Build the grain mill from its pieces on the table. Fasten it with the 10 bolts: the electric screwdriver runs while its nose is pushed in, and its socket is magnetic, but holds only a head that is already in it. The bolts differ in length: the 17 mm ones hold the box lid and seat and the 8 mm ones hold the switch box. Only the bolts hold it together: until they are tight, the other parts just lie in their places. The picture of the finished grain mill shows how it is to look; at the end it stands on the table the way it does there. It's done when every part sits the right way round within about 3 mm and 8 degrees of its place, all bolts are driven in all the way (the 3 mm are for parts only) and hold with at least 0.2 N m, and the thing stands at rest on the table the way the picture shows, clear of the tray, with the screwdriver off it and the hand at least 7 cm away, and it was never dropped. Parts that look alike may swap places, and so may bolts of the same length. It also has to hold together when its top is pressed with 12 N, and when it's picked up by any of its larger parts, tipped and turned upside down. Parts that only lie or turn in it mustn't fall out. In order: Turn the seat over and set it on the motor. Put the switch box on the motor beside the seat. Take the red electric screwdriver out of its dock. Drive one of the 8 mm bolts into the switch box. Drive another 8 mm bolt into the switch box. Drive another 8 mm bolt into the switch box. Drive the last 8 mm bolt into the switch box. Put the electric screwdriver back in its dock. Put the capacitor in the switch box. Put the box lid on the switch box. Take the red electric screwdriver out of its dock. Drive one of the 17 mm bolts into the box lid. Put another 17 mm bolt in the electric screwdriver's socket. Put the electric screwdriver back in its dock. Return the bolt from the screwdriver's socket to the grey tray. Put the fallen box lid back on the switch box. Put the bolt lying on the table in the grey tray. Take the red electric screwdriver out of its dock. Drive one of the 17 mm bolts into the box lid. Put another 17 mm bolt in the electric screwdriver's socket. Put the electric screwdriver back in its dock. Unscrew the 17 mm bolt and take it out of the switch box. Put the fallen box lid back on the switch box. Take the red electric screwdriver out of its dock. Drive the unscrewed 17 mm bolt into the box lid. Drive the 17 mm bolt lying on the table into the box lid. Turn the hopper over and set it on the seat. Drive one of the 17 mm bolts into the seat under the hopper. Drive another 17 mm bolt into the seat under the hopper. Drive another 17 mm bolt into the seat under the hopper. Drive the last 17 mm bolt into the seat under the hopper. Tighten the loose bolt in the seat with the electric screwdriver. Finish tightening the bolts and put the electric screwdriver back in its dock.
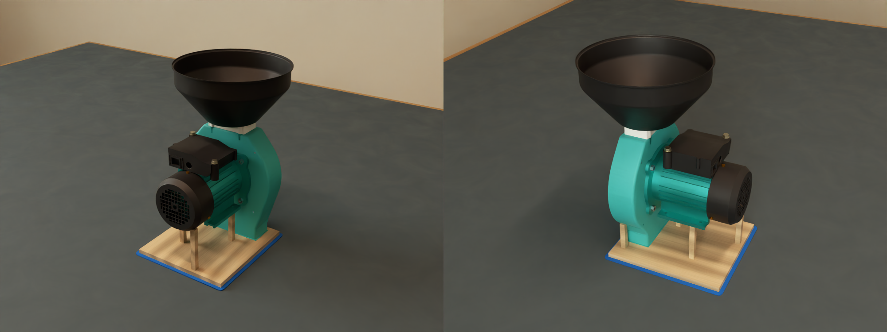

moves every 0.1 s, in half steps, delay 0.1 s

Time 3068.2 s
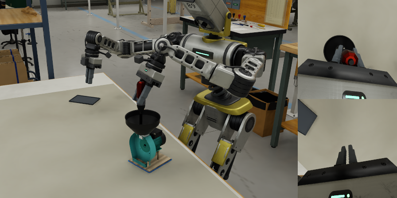C522 R428636630485598486567500426009e468611696 L490617527457587477454501589030e578594518

hold
hold
hold
hold
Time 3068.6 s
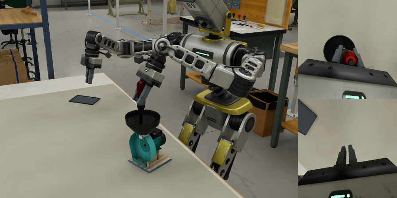C522 R428636630485598486567500426009e468611696 L490617527457587477454501589030e578594518

hold
hold
hold
hold
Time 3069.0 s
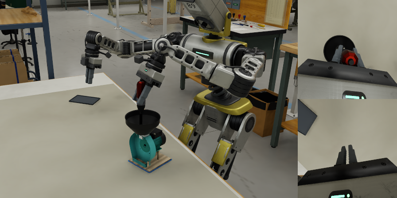C522 R428636630485598486567500426009e468611696 L490617527457587477454501589030e578594518

hold
hold
hold
hold
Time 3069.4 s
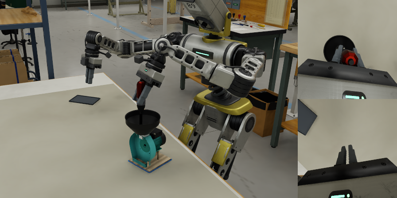C522 R428636630485598486567500426009e468611696 L490617527457587477454501589030e578594518

L500504500
L500498500
L500490500
L505484495
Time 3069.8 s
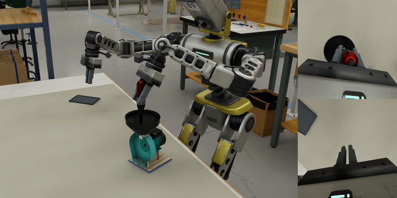C522 R428636630485598486567500426009e468611696 L490616527457587477454501589030e578594518

R500498500 L513474490
L520474482
L523484477500498500500e525488489
Re500498500 L523494477
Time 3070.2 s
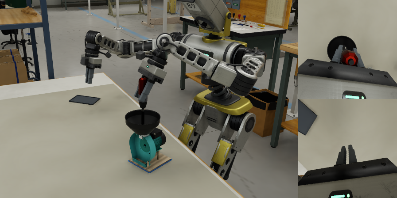C522 R428636630485598486567500426009e468610696 L493613524457588478454500589030e581592517

L520500482e521500491
Re498506498 L511504489
L504500496e508498497
Re500504498 L502502498
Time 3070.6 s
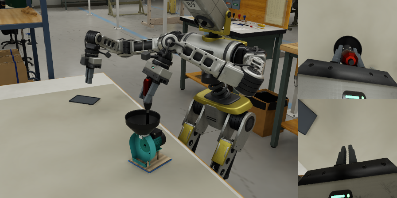C522 R428636630485598486567500426009e468610696 L497613521457588477454500589030e584593515

hold
hold
hold
L500498502
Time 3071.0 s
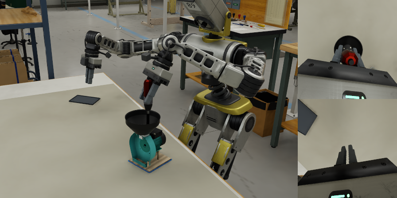C522 R428636630485598486567500426009e468611696 L497613521457588477454500589030e585593515

hold
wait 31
L500500500
L500504500
L502508502
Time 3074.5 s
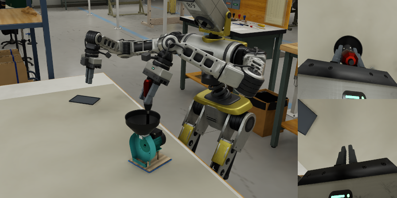C522 R428636630485598486567500426009e468611696 L497614521457588477454500589030e585593515

L502508502
L500506500
L500504500
hold
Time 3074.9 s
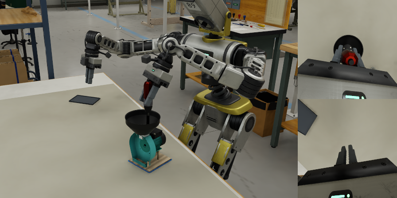C522 R428636630485598486567500426009e468611696 L497615521457588477454500589030e585594515

hold
hold
hold
hold
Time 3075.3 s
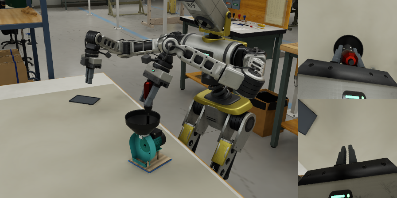C522 R428636630485598486567500426009e468611696 L497615521457587477454501589030e585594515

hold
hold
hold
hold
